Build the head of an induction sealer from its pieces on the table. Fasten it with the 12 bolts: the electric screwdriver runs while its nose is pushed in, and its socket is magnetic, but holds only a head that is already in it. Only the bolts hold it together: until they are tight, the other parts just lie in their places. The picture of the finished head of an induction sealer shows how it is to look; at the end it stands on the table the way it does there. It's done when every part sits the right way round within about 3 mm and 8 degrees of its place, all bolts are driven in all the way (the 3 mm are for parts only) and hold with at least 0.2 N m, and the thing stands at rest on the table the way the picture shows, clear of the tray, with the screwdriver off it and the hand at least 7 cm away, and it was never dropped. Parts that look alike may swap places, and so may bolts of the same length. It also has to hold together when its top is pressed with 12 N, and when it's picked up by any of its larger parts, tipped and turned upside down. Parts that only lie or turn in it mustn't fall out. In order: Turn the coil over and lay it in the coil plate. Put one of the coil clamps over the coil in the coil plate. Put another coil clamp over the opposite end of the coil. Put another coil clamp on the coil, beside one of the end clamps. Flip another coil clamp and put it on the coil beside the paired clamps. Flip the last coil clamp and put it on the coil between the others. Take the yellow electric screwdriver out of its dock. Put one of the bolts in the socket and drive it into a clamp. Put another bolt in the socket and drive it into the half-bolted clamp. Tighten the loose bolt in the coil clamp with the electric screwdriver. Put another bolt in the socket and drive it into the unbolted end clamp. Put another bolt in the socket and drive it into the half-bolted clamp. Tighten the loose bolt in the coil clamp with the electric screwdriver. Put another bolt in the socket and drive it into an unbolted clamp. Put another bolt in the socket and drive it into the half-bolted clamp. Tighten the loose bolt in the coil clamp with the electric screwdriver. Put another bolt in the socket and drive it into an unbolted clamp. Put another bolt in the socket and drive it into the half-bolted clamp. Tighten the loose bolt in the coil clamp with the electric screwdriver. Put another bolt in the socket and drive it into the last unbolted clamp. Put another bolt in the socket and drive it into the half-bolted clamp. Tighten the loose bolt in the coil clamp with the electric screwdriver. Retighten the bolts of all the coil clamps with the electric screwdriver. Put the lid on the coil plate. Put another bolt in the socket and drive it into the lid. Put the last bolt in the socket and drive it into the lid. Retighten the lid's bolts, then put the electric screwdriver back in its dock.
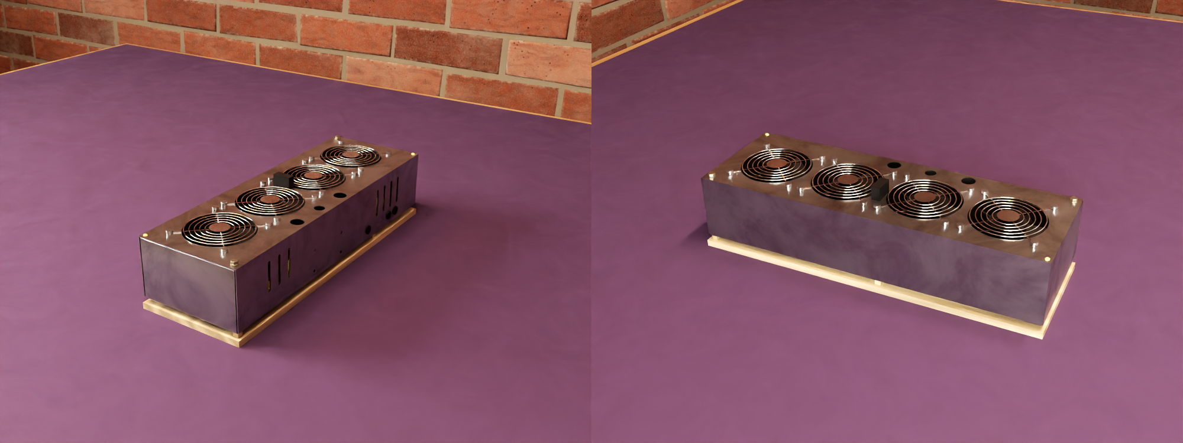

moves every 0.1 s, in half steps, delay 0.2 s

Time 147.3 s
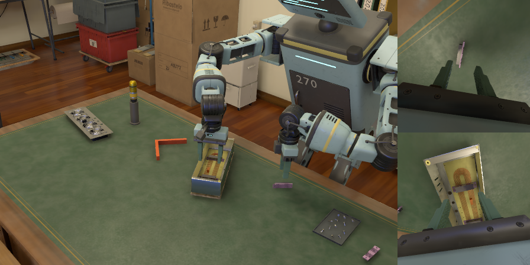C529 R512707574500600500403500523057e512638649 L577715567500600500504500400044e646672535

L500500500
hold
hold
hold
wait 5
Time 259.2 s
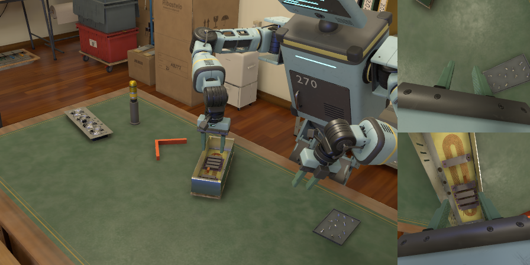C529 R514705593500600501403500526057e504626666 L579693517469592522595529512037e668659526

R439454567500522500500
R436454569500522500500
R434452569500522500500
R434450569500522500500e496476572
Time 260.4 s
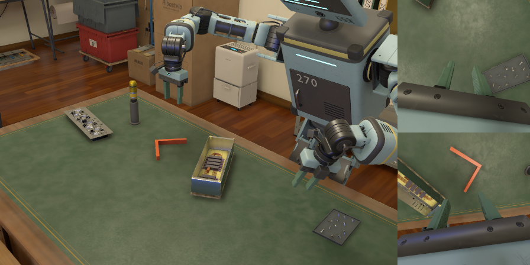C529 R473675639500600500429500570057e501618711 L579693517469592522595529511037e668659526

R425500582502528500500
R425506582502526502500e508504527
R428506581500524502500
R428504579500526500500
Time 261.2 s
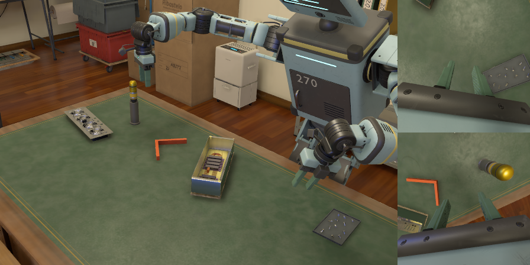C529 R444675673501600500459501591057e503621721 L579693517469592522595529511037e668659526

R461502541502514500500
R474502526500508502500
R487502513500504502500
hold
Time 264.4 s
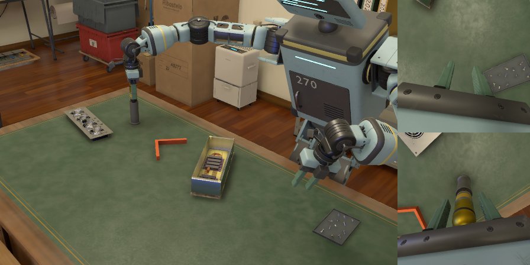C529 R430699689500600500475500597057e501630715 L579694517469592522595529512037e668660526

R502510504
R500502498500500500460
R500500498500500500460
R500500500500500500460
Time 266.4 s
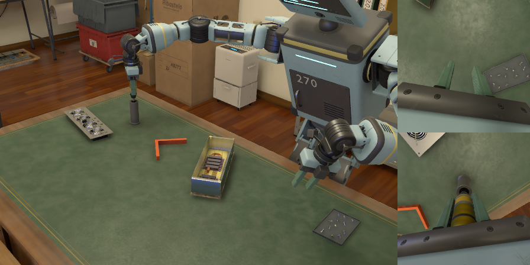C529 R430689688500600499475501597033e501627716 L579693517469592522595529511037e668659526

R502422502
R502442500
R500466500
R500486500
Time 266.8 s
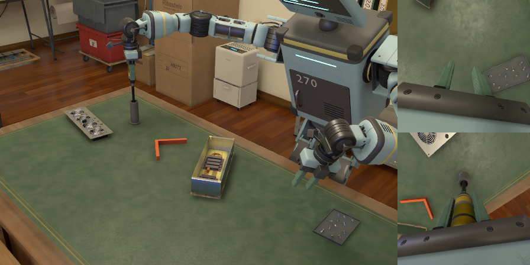C529 R430674689500600499475501597033e502622716 L579693517469592522595529511037e668659526

R500494498
hold
hold
hold
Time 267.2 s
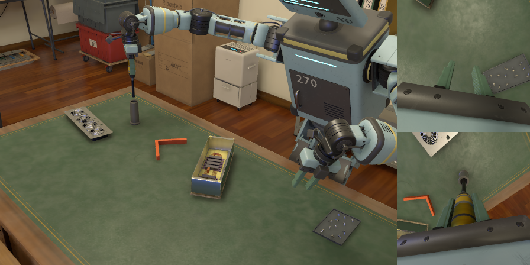C529 R430670689500600500475500597033e502621715 L579693517469592522595529511037e668659526

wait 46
L502502500500498500472
L510506501500494496500
L522512500501488492500
L540526497499478486500
L559540495498468480500
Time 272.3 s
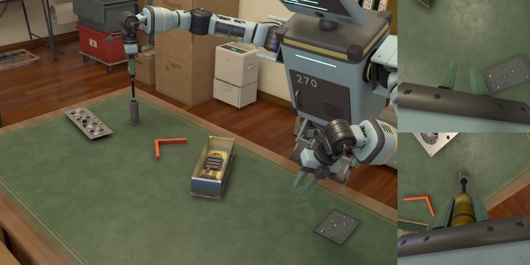C529 R430670689500600500475500597033e502621715 L579693517469593522595528514021e669659526

L575550494498460476500
L583554492496452472500
L587558493494450471500
L585558493492450473500
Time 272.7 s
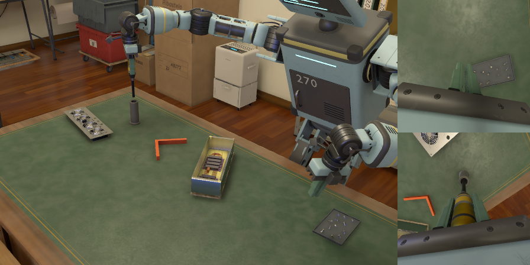C529 R430670688500600500475501597033e502621715 L591701516478597514593515534007e677660527

L575550494492456477500
L561540495491464483500
L542528497493474489500
L526518500496484494500
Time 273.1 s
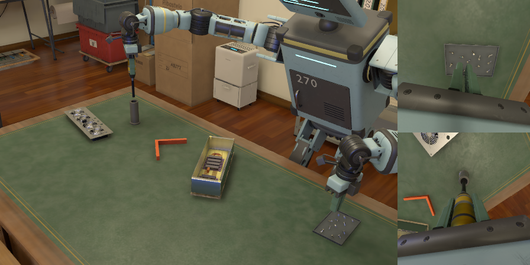C529 R430670689500600500475501597033e502621715 L609713514494600504576502565007e688661529

L512506499
L504502500
L500500500
hold
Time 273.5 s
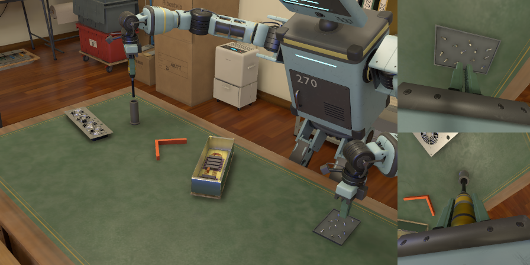C529 R430670689500600500475500597033e502621715 L615717514500600500566500575007e691661530

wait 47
L500500500500502498500
L502502500500510498500
L504506502500524500500
L506512504500542500500
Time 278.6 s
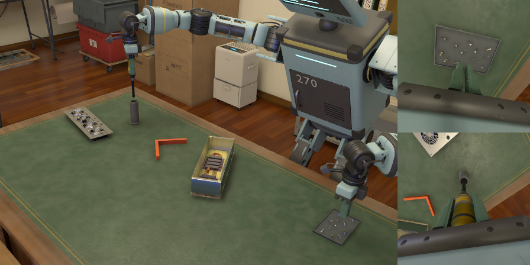C529 R430670689500600500475500597033e502621715 L615718514500600500568500574007e691661530

L508516507500558500500
L510518507500572500500
L512518505500576500500
L510516505500570500500e510492497
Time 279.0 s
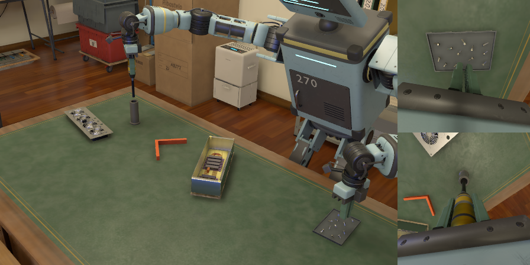C529 R430670688500600500475500597033e502621715 L617720515500600500589500545007e693661530

Re500496500 L508514505500556500500
L506508502500538500500
L502502500500522502500
hold
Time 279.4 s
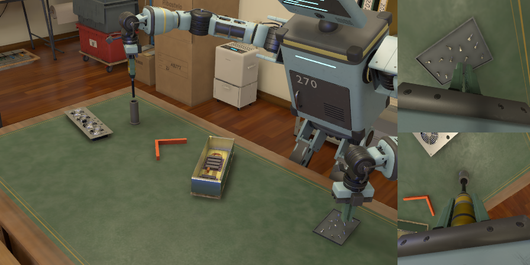C529 R430669689500600499475501597033e502620715 L618723516500600500600500500007e694659530

L500500500500502500500
hold
hold
hold
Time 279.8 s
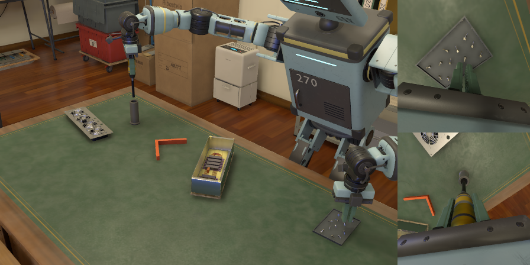C529 R430670688500600500475500597033e502620715 L619724516500600500600500493007e694659530

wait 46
L500508500500498500500
L500518500500496500500
L500522500500496500500
L500522498500496500500
L502518498
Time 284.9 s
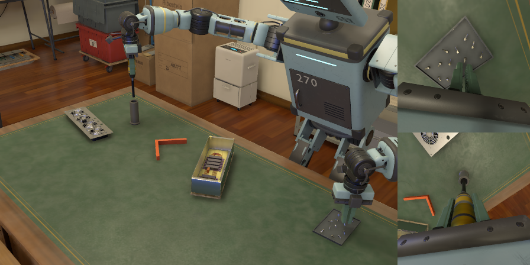C529 R430670689500600500475500597033e502620715 L619727516500600500600500495007e694660530

L502512500
L502506500
hold
hold
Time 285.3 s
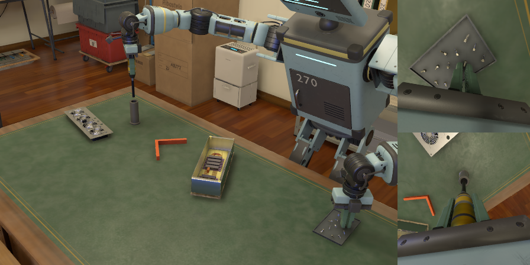C529 R430670688500600500475500597033e502620715 L619730516500600500600500496007e694661531

L500500498500500500503
L500500500500500500503
L500500502500500500503
L500500504
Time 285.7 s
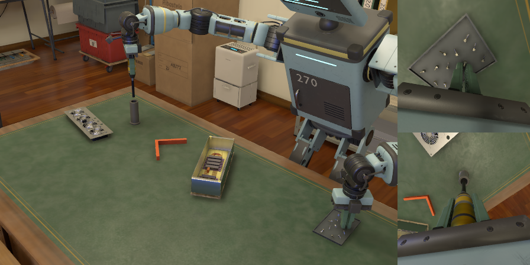C529 R430670689500600500475500597033e502620715 L619730516500600500600500496010e694662531

L502500506
L502502504
hold
L500502500500500500503
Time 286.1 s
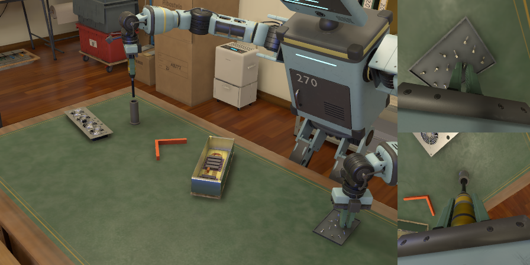C529 R430670689500600500475500597033e502620715 L619730517500600500600500496010e694662531

L500502500500500500490
R500498500
L500502500
hold
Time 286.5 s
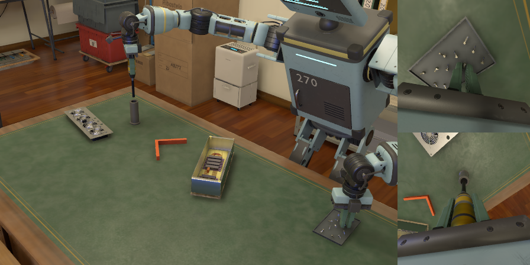C529 R430670689500600500475500597033e502620715 L619730517500600500600500496006e694662531

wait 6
L500502500500500500514
L500502500500500500506
hold
hold
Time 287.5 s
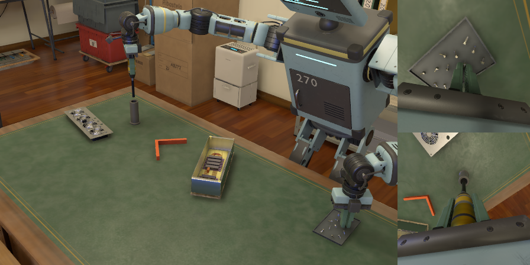C529 R430670689500600500475500597033e502620715 L619730517500600500600500496018e694662531

L500500500500500500497
L500492500
L500480498
L498464494
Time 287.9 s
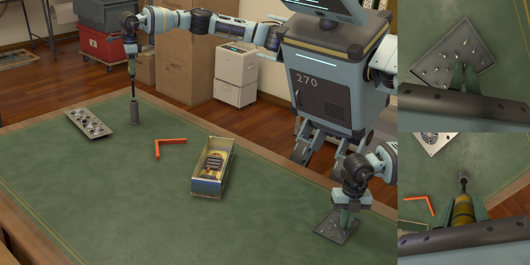C529 R430670689500600500475500597033e502620715 L619730517500600500600500496008e694662531

L499456490
L501468492
L500486498
hold
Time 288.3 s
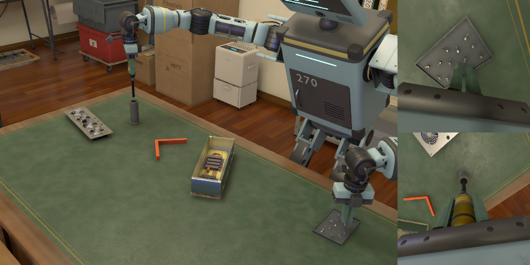C529 R430670689500600500475500597033e502620715 L619722515500600500600500496008e694659530

hold
hold
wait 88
L500504500
L502514498500498500500
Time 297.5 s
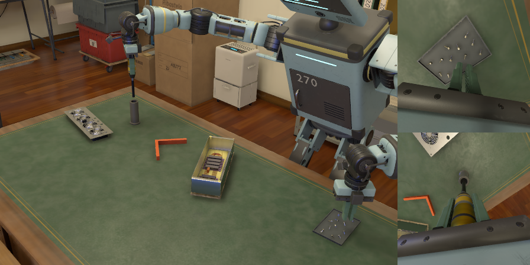C529 R430670689500600500475500597033e502620715 L619722515500600500600500496008e694659530

L502524500500496500500
L502532500500494500500
L502532500500494500500
L502524500
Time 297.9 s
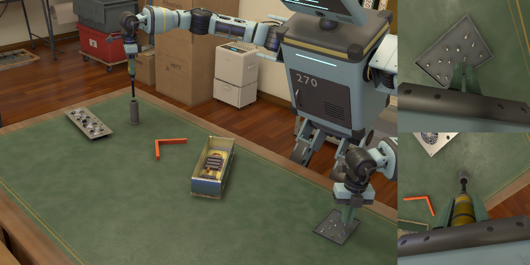C529 R430670689500600500475500597033e502620715 L619726515500600500600500499008e694661531

L502514500
L500506500
hold
hold
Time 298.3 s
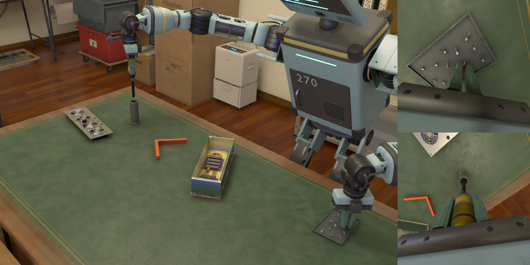C529 R430670689500600500475500597033e502620715 L619730515500600500600500500008e694662531

L502500500500500500503
L502500500500500500503
L500500502500500500496
L500500504
L500500506
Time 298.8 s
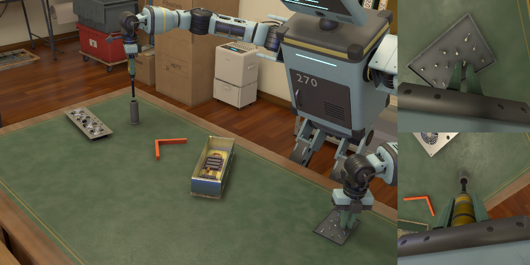C529 R430670689500600500475500597033e502620715 L619730515500600500600500500005e694662531

L502502504
hold
L500502500
L500502500500500500495
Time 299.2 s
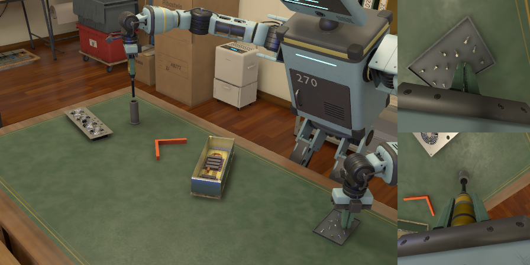C529 R430670689500600500475500597033e502620715 L619730516500600500600500500004e694662531

hold
hold
hold
hold
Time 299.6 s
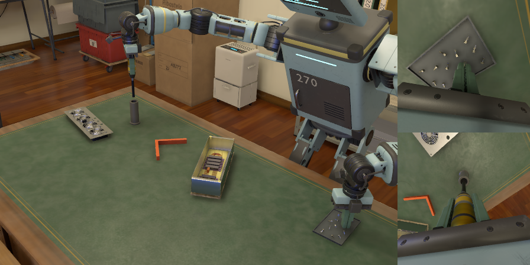C529 R430670689500600500475500597033e502620715 L619730516500600500600500500002e694662531

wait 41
R504498496 L500492500
R513498491500496500500 L500478502
R526498478500490500500 L491468507504496506500
R543496461500486500500 L479466514509490513500
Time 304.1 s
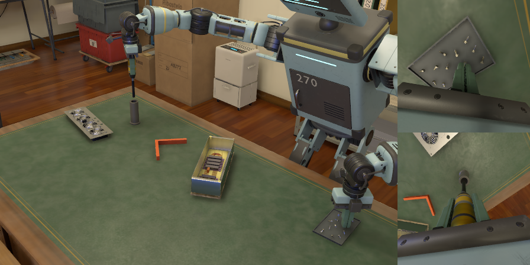C529 R430670688500600500474500597033e502620715 L619729516500600500600500500002e694662531

R556496446500480500500 L458470529516482521500e502492498
R567496437500476500500 L434474547526474530500
R574496432500474498500 L417474562535466537500
R580494428500472498500 L410474571543464541500
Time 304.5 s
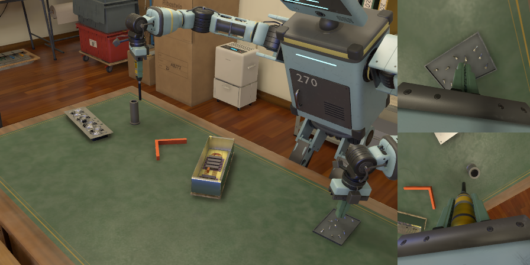C529 R440669679500600500462500593033e504620721 L613722521488599508599511511002e695660531

R580494426500472498500 L410472571547464540500
R578494426498472500500e499490490 L408470569549464538500
R576496424498472500500 L407470567553466536500e485540515
R578496426500474498500 L406468569557470535500
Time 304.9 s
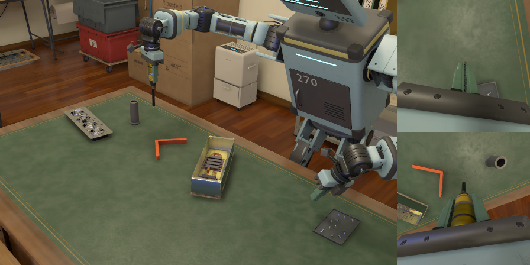C529 R458669661500600500442500582033e504619722 L591715538453582534583529547002e693668533

R580494424500474498500 L407464565559474535500
R580500428500472498500 L411472567562476531500
R578492428500472500500 L415468560558480529500
R574496430500474500500 L426470554554486524500
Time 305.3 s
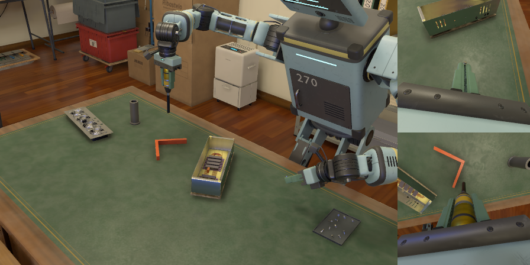C529 R475668644500600500427500568033e503616716 L571708553429548551565518574002e687679539

R574498430500474500500 L442476544543490519500
R576498430500472500500 L462484529527494512500
R576496428498472500500e499482438 L479490516515498507500
R576496430500474498500
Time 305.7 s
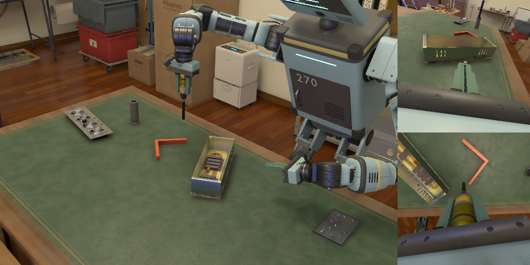C529 R489668630500600501416499554033e501615708 L559703562420522556558503582002e680689545

R574494430500474498500
R574494430498472500500
R576494430500472500500 L500502500
R578490430500474500500e516482419
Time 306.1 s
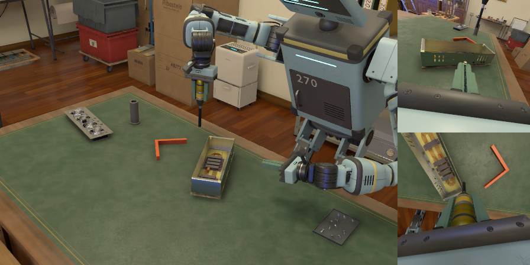C529 R507667613500600500406500533033e501611689 L557702563419517557558500582002e678692547

R578490428500474500500 L500500500e500494498
R576492430498472500500e526486420
R576500432500472498500
R574484428498474500500
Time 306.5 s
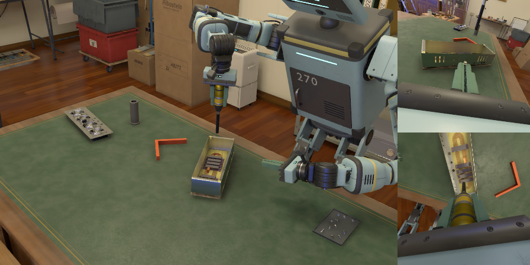C529 R523667597500600501401500513033e505609671 L558703564420518557558500582002e678692547

R576494430500474500500
R574494432498474500500
R576494432498474500500
R576496432500472500500
